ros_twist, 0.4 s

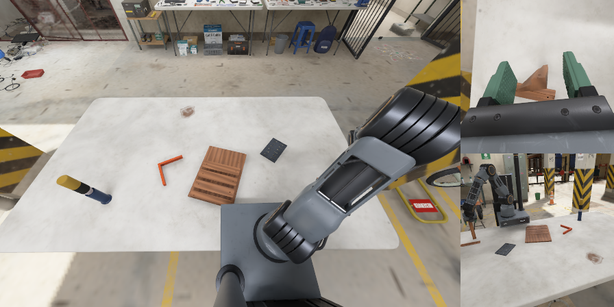R 224 -339 165, -58 -19 -80, -31 95 0, 64. Base. Camera 11 164 733, 55 -2 -83, -3 -100 0

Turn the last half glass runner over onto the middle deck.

twist: {linear: {x: 0.014, y: 0.000, z: -0.050}, angular: {x: -0.24, y: 0.68, z: 0.00}}
gripper: {position: 0.064}
cmd_vel: {linear: {x: 0.000, y: 0.000}, angular: {z: 0.000}}
